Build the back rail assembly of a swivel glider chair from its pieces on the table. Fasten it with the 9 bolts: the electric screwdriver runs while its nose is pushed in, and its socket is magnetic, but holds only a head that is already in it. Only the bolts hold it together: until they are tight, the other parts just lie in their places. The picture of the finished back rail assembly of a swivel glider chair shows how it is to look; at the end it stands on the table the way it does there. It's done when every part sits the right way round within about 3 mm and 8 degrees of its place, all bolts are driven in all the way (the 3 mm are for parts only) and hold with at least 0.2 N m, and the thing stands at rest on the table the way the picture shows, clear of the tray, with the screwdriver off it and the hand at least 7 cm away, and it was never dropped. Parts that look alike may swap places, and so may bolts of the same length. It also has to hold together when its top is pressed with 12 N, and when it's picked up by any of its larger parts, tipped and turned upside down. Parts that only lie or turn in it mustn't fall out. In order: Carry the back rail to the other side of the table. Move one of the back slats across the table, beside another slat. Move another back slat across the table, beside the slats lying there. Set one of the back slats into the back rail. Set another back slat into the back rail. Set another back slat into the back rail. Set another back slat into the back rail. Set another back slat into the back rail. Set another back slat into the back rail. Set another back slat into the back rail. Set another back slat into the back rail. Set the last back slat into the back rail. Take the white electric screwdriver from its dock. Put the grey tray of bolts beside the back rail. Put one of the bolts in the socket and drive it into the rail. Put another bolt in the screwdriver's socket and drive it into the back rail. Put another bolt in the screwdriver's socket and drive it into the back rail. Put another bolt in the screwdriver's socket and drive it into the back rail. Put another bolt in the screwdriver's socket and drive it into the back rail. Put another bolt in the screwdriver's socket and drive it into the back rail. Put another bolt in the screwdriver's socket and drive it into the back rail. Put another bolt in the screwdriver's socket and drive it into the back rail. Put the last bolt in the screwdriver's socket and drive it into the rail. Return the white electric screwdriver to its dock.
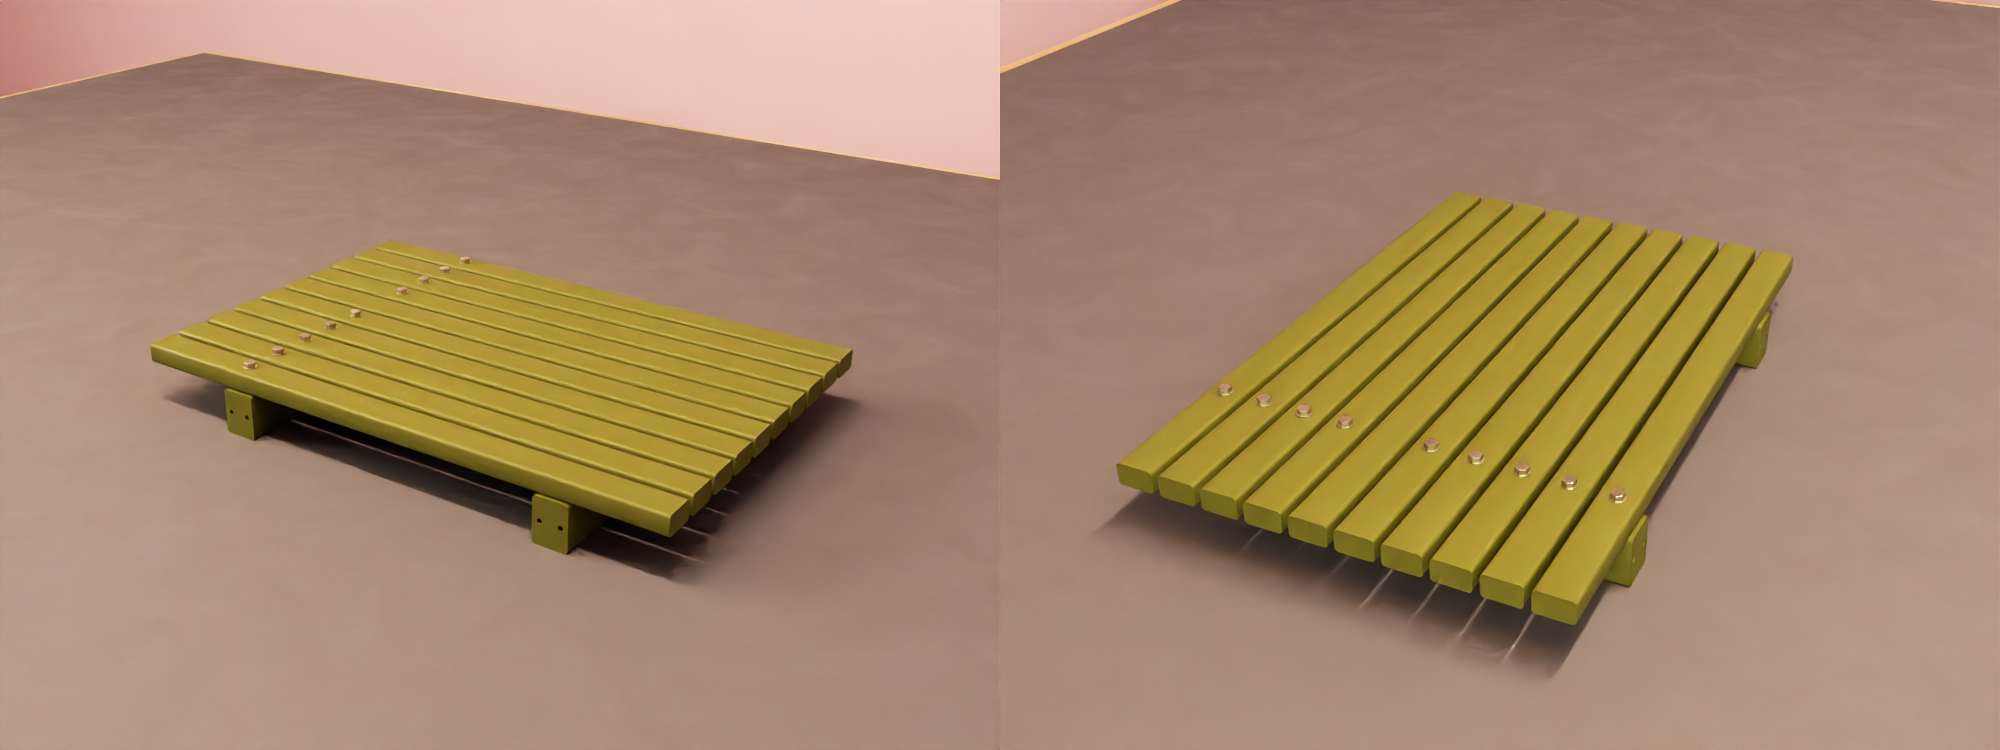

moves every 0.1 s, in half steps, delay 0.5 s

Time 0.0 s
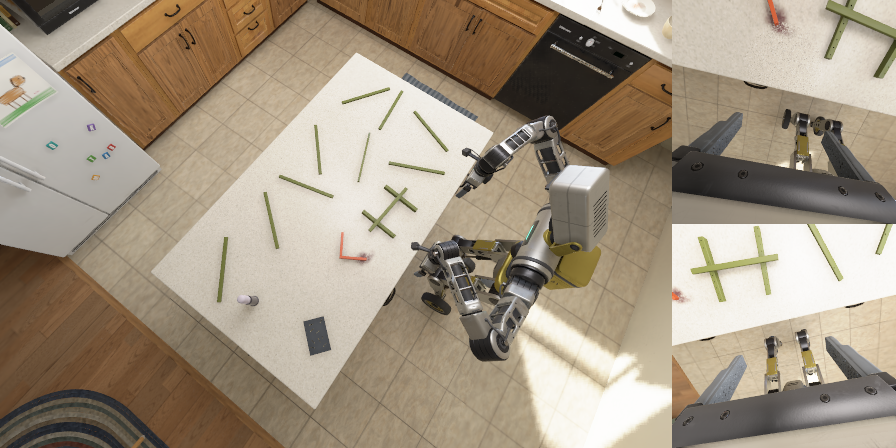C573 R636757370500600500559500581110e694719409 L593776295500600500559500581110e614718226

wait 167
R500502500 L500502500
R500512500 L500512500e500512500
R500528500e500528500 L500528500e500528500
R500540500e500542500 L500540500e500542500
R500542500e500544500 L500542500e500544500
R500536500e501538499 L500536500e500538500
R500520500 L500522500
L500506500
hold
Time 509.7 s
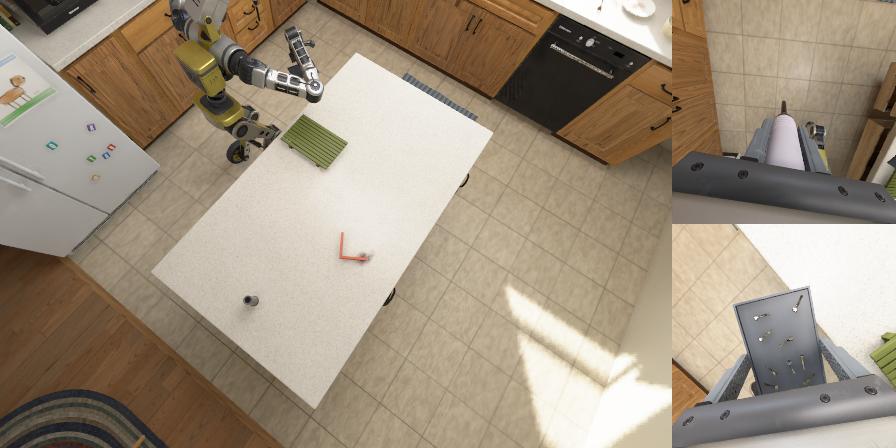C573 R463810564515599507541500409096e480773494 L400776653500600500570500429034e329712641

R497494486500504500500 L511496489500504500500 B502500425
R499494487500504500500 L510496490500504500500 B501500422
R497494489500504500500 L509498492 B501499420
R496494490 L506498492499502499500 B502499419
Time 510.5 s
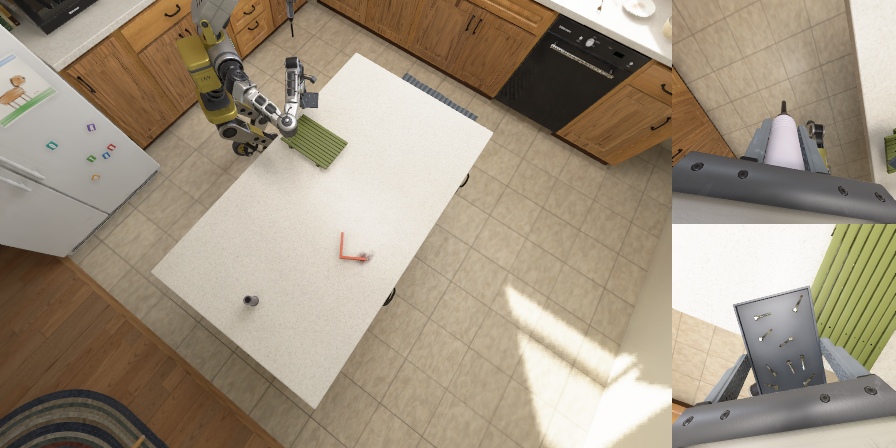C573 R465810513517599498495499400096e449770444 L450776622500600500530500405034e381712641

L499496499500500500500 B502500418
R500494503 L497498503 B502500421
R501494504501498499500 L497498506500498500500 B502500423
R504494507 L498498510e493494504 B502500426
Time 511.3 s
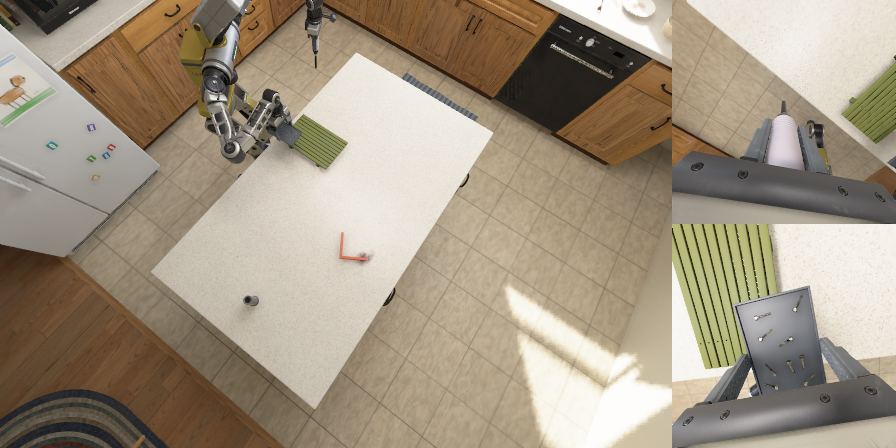C573 R439810462513599490443499418096e386770410 L483776562500600500475500403034e436713613

R514494509499496499500 L501498518500496500500 B501500448
R513494510500496500500 L498498521500496500500 B501500453
R514492512500494500500 L500498523500494500500 B501500459
R518494510500494500500 L502498523500494500500 B501500466
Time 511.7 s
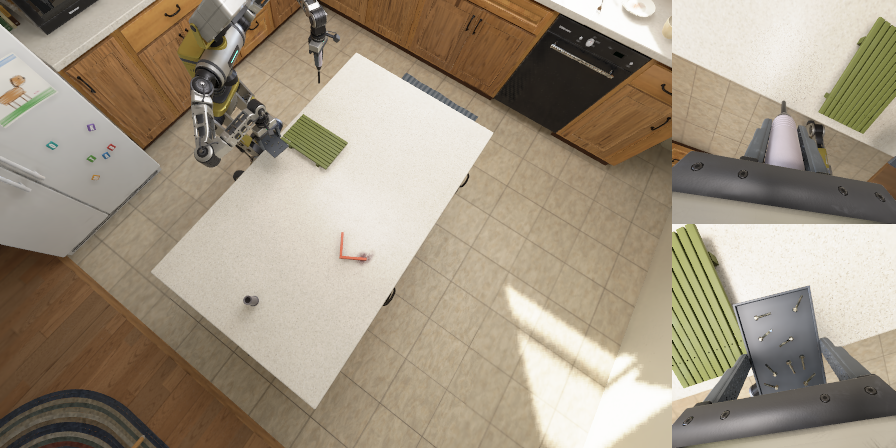C573 R423810448511599488428500431096e362771408 L486776538500600500457500410034e450712597

R520494512499494499500 L502498525500494500500 B501500473
R520494512499494499500 L501498527500494500500 B500500479
R520494512500494500500 L504498527500494500500 B500500486
R518494510500494500500 L504496527500494500500e494496523 B500500493
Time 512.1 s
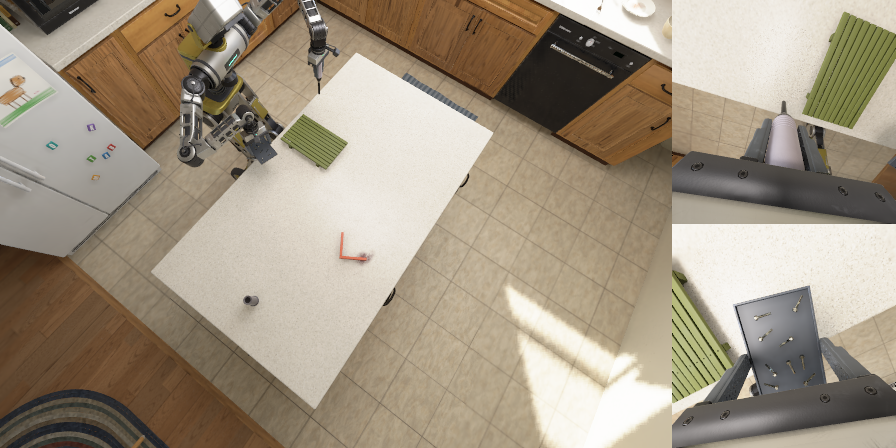C573 R414810441510599486421500439096e350772409 L486776524500600500447500415034e456712589

R520494512500494500500 L504496527500494500500
R518494510 L502498523500496500500
R511494506499498499500 L501498516500498500500
R504494504499498499500 L501498510500498500500
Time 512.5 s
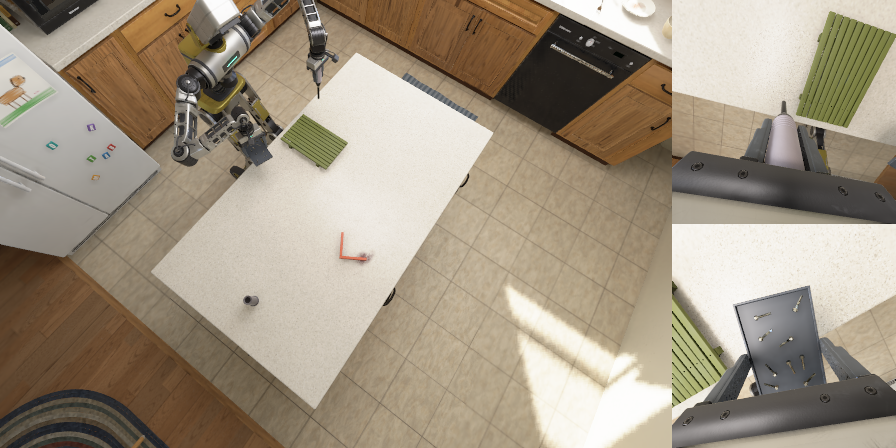C573 R410810439510599486418500442096e345774410 L485776518500600500444500417034e461713586

hold
L499498501
R500494500
hold
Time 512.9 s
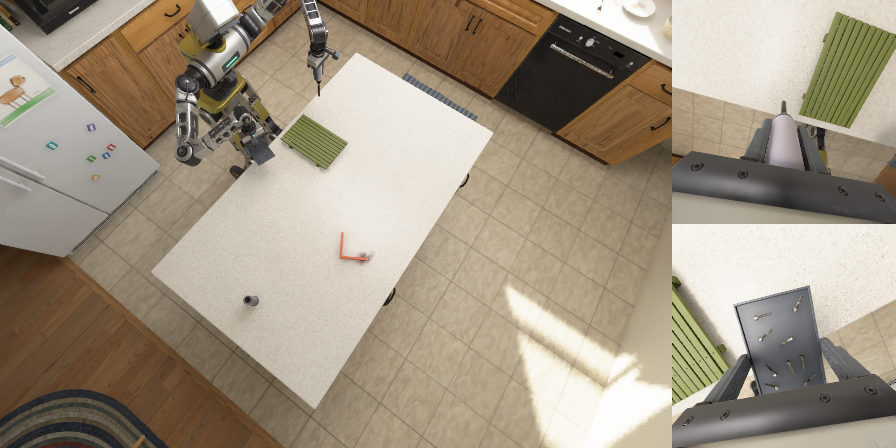C573 R413810441510599486420500440096e349774411 L486776523500600500446500416034e460712590

hold
hold
hold
hold
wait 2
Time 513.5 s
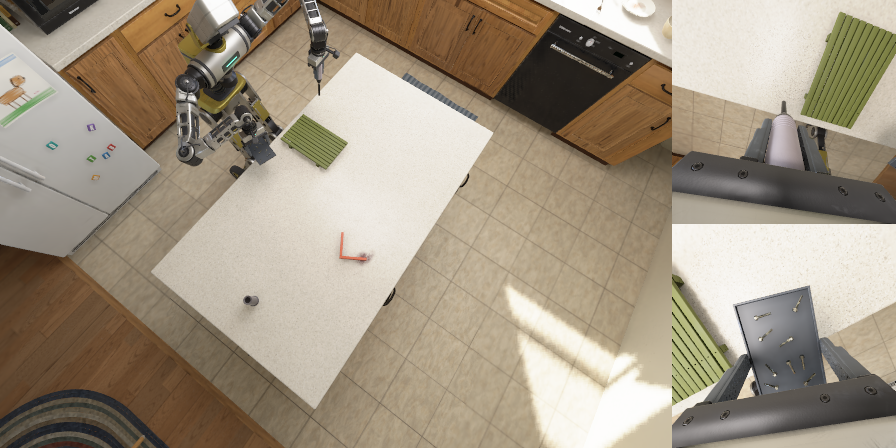C573 R413810441510599486420500439096e349775411 L486776523500600500447500415034e460712590

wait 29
R504508490
R513526476500502500500
R520538466500506500500
R526540466
R530540465499504499500
R532542464499506499500
R530542465
R527544468500504500500
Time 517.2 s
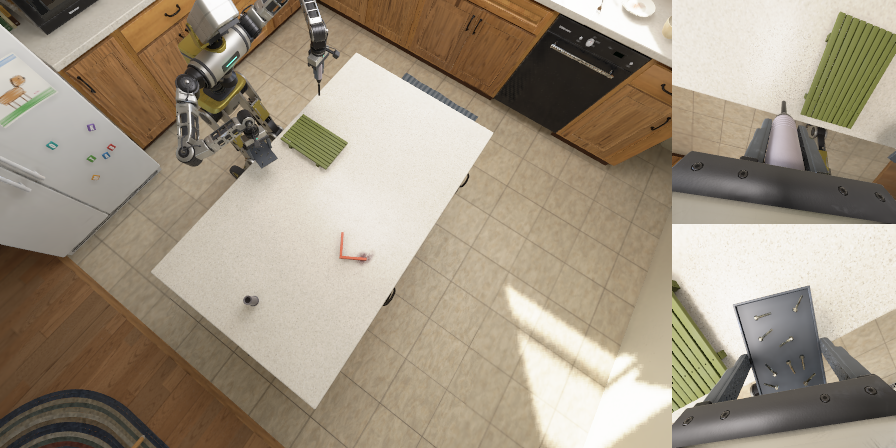C573 R416816436510599486419500441096e348776411 L486776523500600500447500415034e460712590

R522546473500504500500
R514550483
R507546493
R500538500
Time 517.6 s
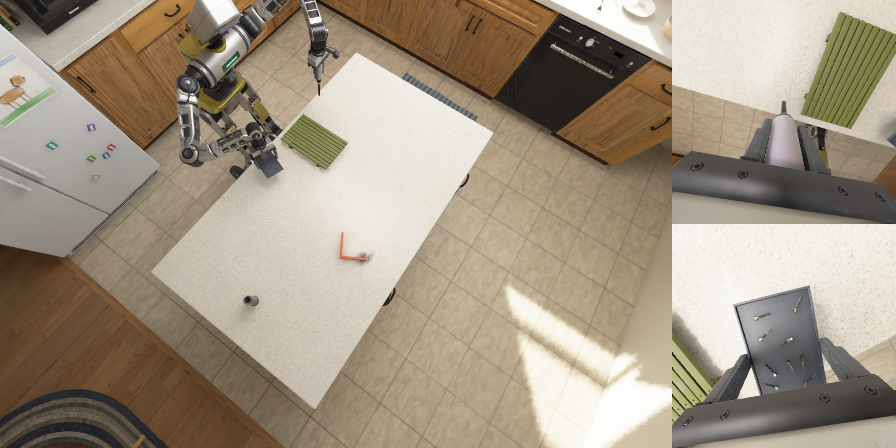C573 R422826429510599486417500444096e349779412 L486776523500600500447500415034e460712590

R500528503
R500524503500500500514
R501512501
hold
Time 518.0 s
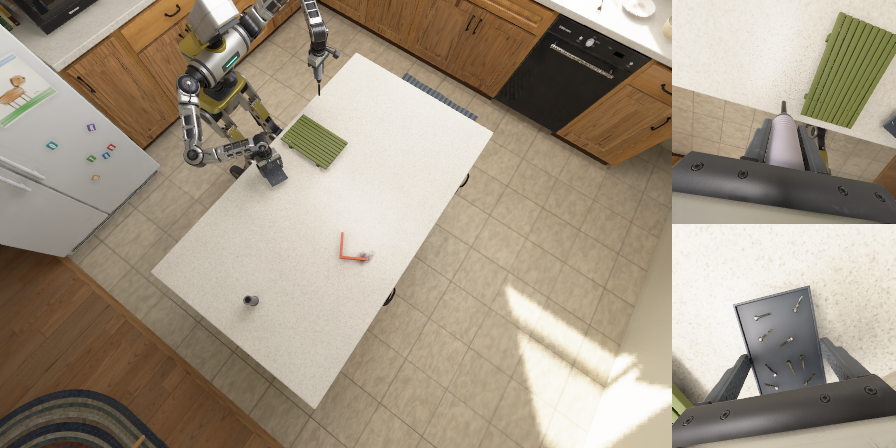C573 R426838424509599486416500445096e351784414 L486776523500600500447500415034e460712590

hold
hold
hold
hold
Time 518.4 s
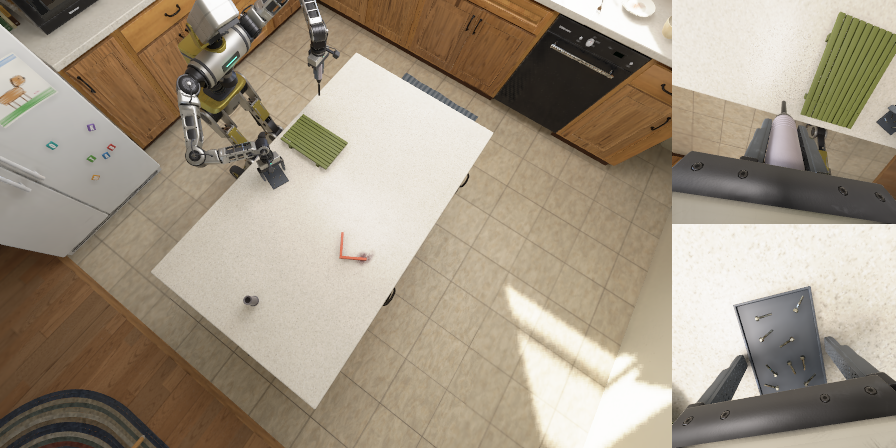C573 R427844424509599486416500445110e351787415 L486776523500600500447500415034e460712590

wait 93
R497500500
R494476500
R494446500500500500460e497474489
R499440499501514501460
R503456494506534503460
R510484490508558503460
R519508488511576503460
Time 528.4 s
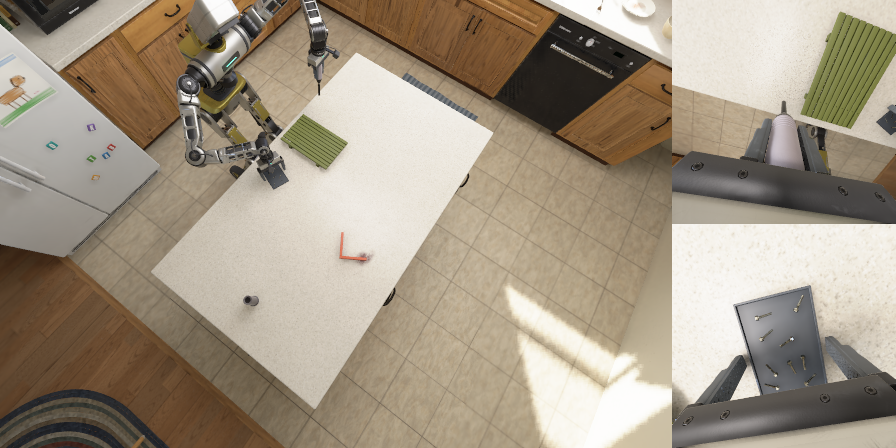C573 R426844424509599486416500445110e351787415 L486776523500600500447500415034e460712590

R520522489514580503471
R519526488513576502500
R514522489510566499500
R514516492507554496500
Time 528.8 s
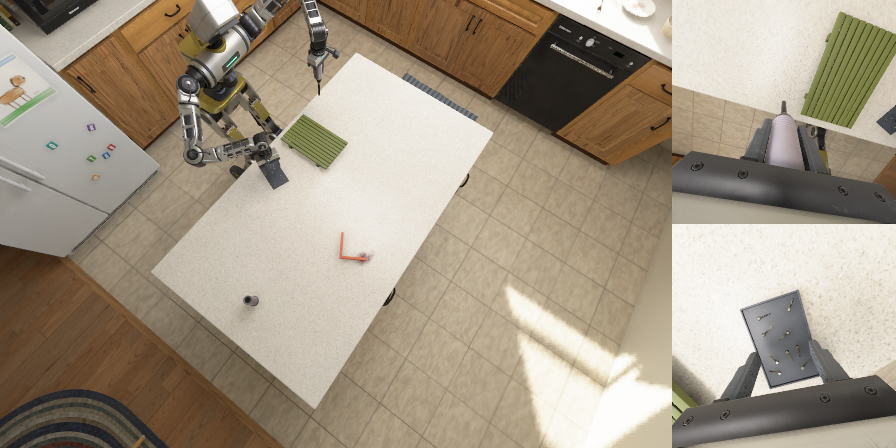C573 R426834424506599487410500456068e352783413 L486776523500600500447500415034e460713590

R511512495506542497500e506504503
R509510494504530499500
R504506496501516499500
hold
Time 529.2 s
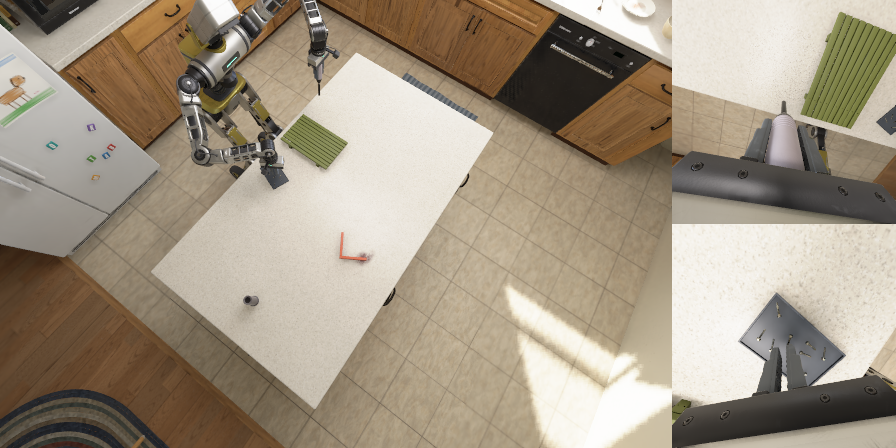C573 R430838421498600496402499518009e360788417 L486776523500600500447500415034e460713590

hold
hold
R500500500
hold
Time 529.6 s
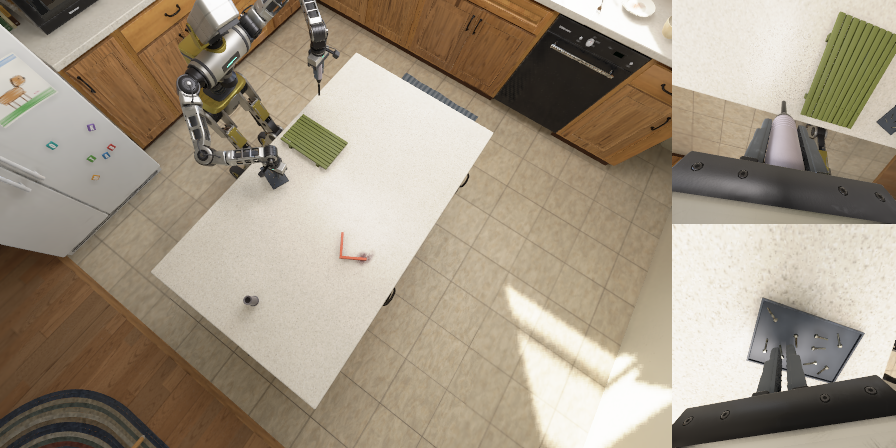C573 R432840420499600500410499544009e361788417 L486776523500600500447500415034e460713590

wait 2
R500504500501504499500
R501510499501508499500
R501512499500508500500
R504512501499506499500
R504510501500504500500
R501504501500502500500
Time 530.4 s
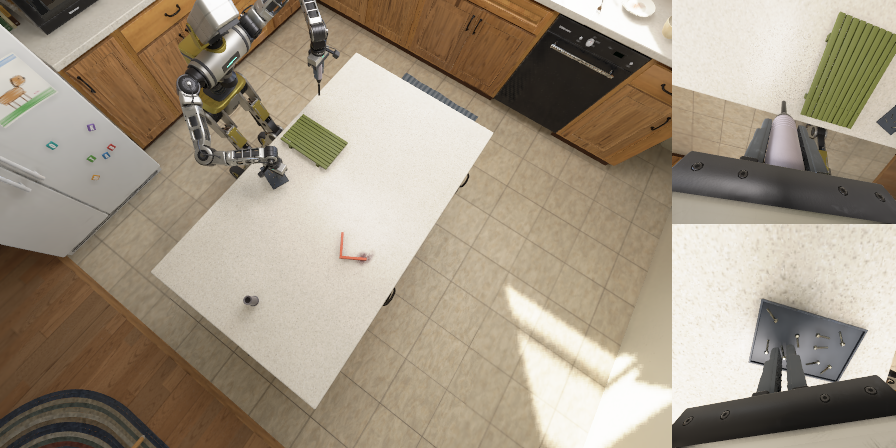C573 R433840419499600500411499546009e361789417 L486776523500600500447500415034e460713590

hold
hold
hold
R499500499
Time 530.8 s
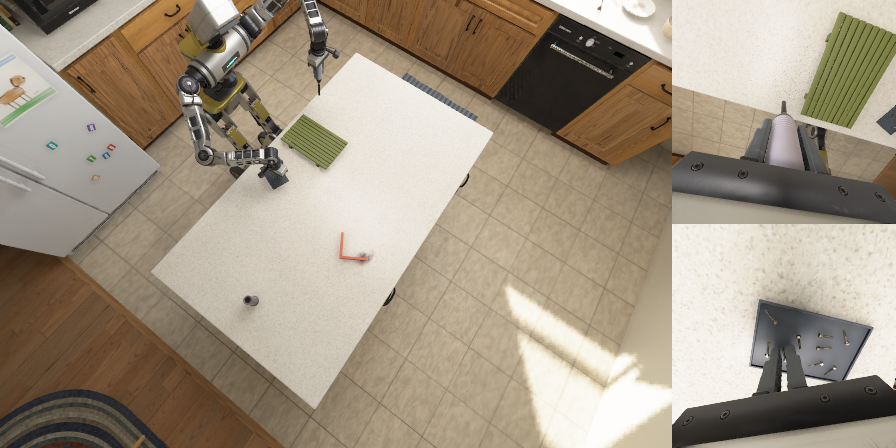C573 R433843419500600500414500551009e361790418 L486776523500600500447500415034e460713590

R499502499
R499504499
R500504500
R500504500
hold
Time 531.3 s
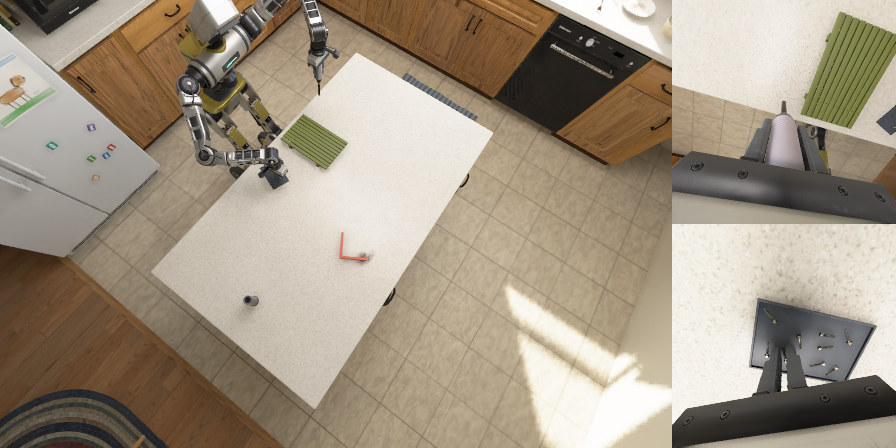C573 R433843420500600500414500552009e361790418 L486776523500600500447500415034e460713590

R500504500
hold
R500500500
hold
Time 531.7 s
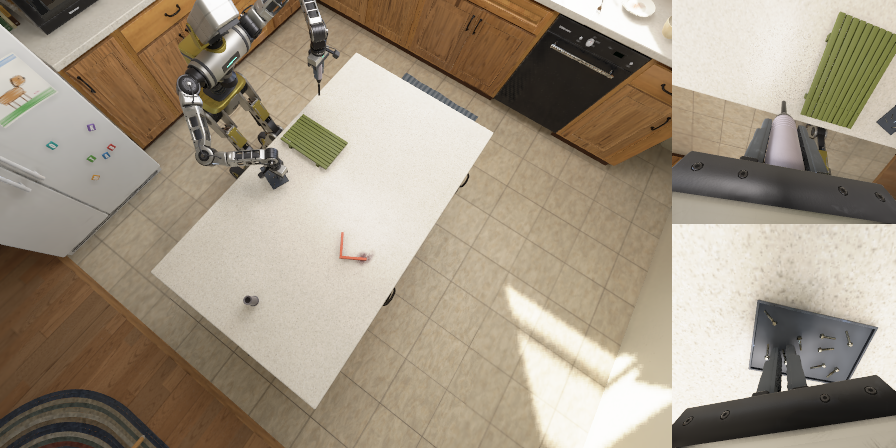C573 R433844419500600500414500552009e361790418 L486776523500600500447500415034e460713590

hold
hold
hold
hold
R500500500500500500492
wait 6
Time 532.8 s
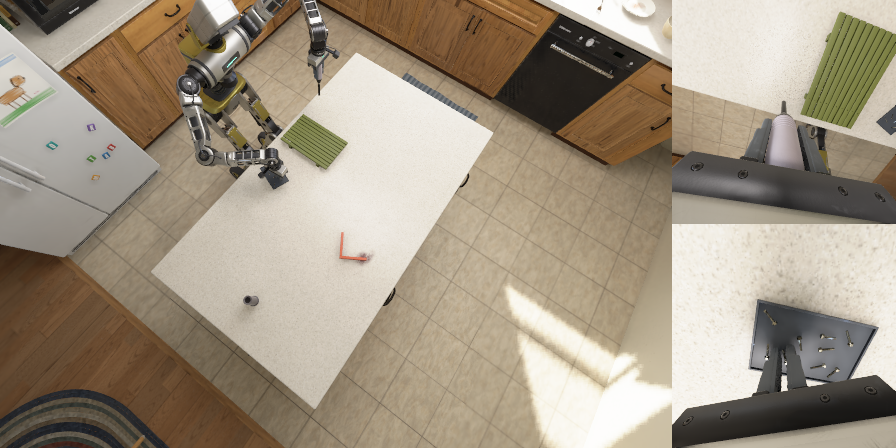C573 R433844419500600500414500552000e361790418 L486776523500600500447500415034e460713590

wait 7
R501482501
R504458507
R512448527510502490500
R523452555526506475500
R531460575536508465500
R540464587540510461500
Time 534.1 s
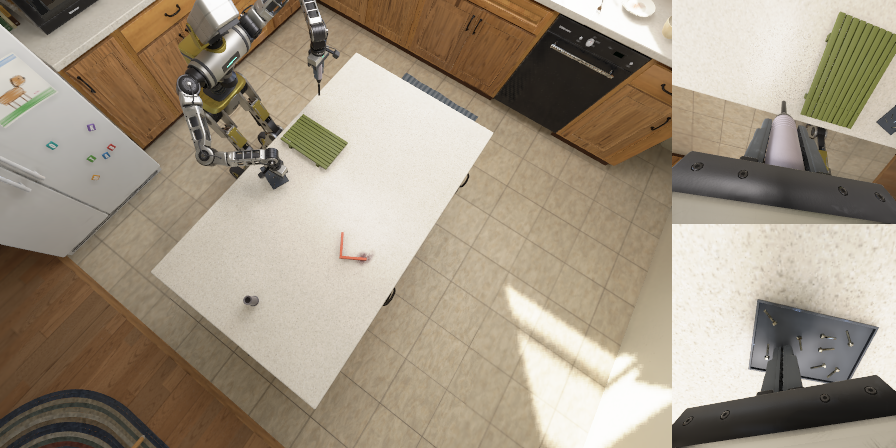C573 R433844419500600500414500552002e361790418 L486776523500600500447500415034e460713590

R542466593543510461500 L492498483e507506490
R542468595544510462500 L481496460500502500500e516514473
R545470595546508461500 L471494439500504500500e518516458
R547472597546508461500 L466490427500506500500
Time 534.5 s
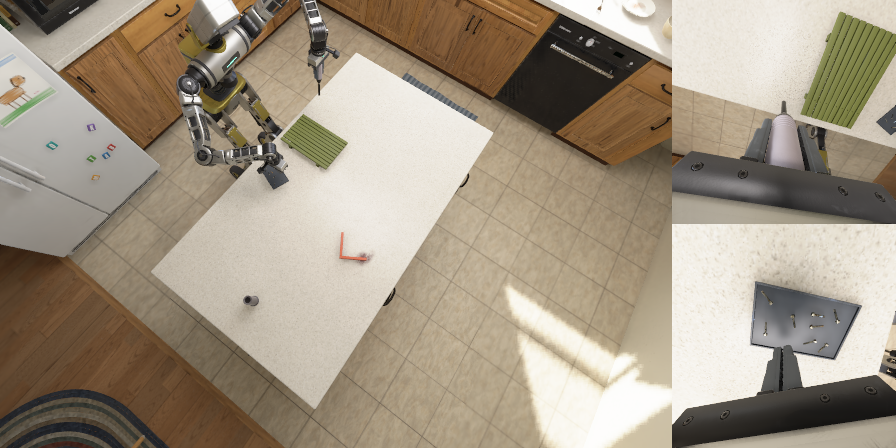C573 R436834426509599509416503554002e360789417 L486776523500600500447500415034e460713590

R545476598546508461500 L466490425500506500500
R541482600546506461500e485558545 L464492423499506499500
R540488595547506463500 L468498433499506499500
R541492591549504464500 L473504443
